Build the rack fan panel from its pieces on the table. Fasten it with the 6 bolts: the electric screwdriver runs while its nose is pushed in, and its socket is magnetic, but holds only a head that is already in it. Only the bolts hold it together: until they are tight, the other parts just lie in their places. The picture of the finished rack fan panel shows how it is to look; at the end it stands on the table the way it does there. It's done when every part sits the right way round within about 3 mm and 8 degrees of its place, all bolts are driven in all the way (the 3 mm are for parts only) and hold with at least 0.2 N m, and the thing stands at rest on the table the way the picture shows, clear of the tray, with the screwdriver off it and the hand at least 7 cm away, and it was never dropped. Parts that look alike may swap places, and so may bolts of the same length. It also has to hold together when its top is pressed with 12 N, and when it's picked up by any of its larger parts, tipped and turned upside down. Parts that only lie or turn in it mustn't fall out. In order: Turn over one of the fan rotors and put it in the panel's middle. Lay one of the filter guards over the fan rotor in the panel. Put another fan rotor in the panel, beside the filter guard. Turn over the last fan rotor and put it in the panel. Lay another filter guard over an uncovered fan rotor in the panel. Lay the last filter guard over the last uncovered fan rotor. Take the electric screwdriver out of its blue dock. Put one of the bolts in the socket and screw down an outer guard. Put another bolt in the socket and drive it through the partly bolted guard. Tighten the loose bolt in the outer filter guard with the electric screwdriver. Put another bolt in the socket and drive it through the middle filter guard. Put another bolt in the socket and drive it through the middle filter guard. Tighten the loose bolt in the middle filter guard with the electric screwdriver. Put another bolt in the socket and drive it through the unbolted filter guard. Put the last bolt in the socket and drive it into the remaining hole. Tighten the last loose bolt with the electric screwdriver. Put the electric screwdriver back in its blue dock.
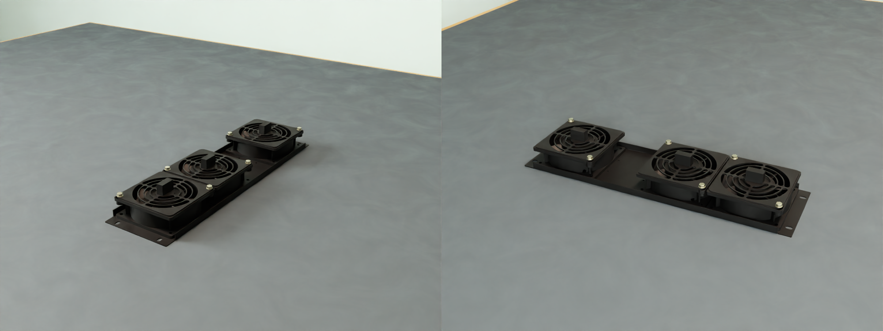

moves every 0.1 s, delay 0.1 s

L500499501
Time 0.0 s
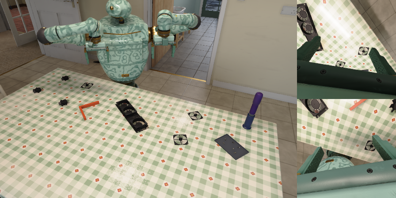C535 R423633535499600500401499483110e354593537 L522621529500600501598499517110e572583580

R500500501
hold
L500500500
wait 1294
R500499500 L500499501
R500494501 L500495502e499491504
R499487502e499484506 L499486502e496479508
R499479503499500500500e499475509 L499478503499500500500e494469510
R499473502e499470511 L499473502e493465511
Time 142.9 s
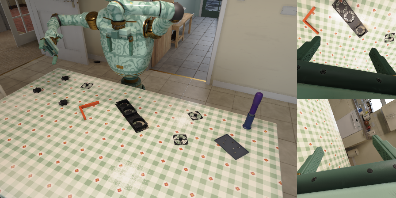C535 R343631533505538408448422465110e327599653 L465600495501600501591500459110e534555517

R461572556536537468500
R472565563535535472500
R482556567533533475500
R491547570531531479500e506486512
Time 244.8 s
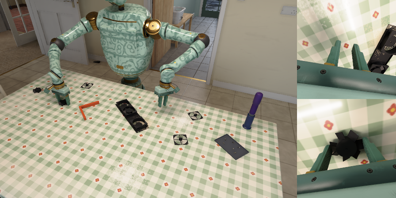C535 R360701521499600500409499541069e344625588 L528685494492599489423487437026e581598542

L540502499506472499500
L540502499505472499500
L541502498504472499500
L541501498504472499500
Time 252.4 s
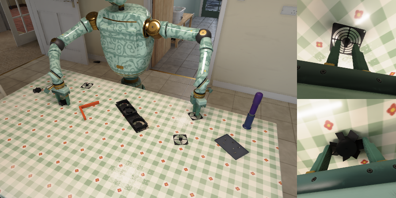C535 R360701521499600500409499541068e344625588 L575698492501600500529500404026e583595546

L501510501
L500509501
L500505501
hold
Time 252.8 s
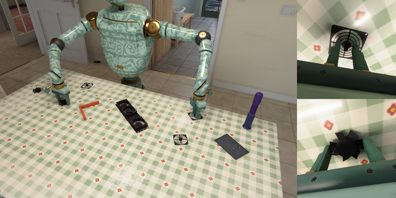C535 R360701521499600500409499541068e344625588 L575701492501600500529500404026e582598545

hold
L500500500500500500474
hold
hold
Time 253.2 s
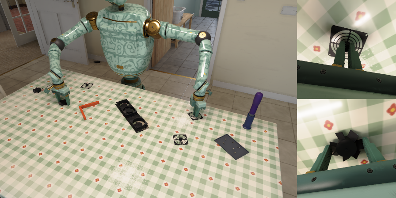C535 R360701521499600500409499541068e344625588 L575701492501600500529500404007e582598544

hold
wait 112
L500499501
L500494501
L500487500
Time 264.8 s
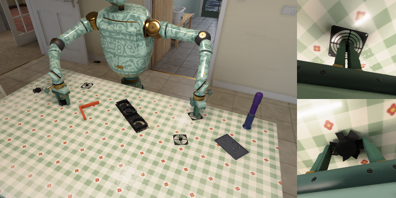C535 R360701521499600500409499541068e344625588 L575699492501600500529500404007e582597545

L498475500500499500500
L495465501500498500500
L484466501500492500500e504486511
Re500499500 L470473502501485501500
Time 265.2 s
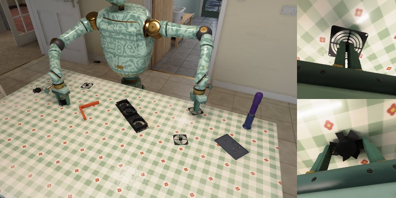C535 R360701521499600500409499541069e344625588 L570686492501600500537500407007e584590549

L458484502501479501500
L452494502500476500500
R501501501 L448502503500474501500
L448501502500474501500
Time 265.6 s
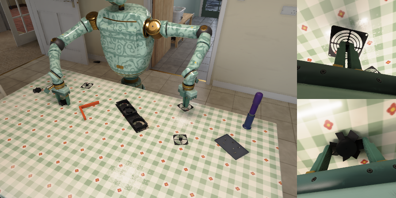C535 R360701521499600500409499541068e344625588 L549684493500600500568500427007e583592547

L448500503500474501500
L448500503500474500500
L448501503500474500500
L449501503500474501500
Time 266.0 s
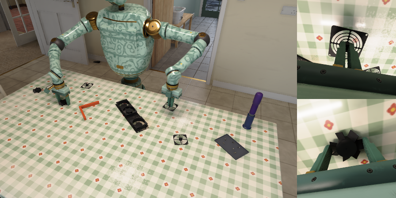C535 R360701521499600500409499541068e344625587 L526684493501600500591500458007e579602539

L448499504500473501500e481525478
L448499504500474501500
L448499503500474500500
L448500504500474500500
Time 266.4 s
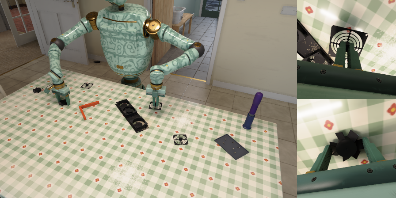C535 R360701521499600500409499541068e344625587 L503684494500600500600500496007e569614529

L448500504500474501500
L449500504500474501500
L451500503500474501500
L453501503500475500500
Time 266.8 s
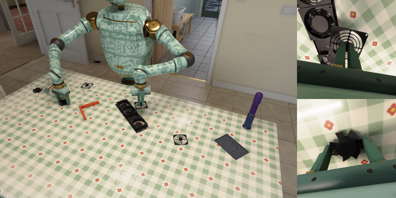C535 R360701521499600500409499541068e344625587 L482684495500600500594500534007e553622519

L461505503500480500500
L471511502499485501500
L484516501499492501500
L494518501500497501500
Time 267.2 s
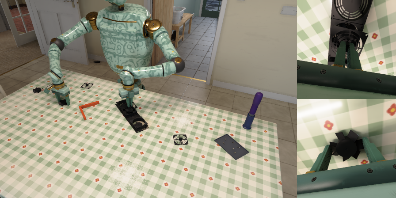C535 R360701521499600500409499541068e344625587 L471689495500600500586500550007e542628515

L499515501
L501510500
L501504500
hold
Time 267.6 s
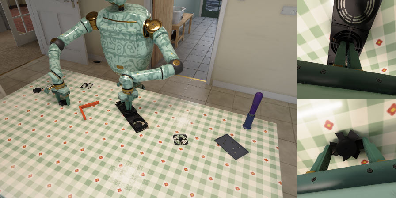C535 R360701521499600500409499541068e344625588 L471693496499600500586501551007e541630516

hold
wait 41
L500500501500500499500
L500501502500499499500
L500502502
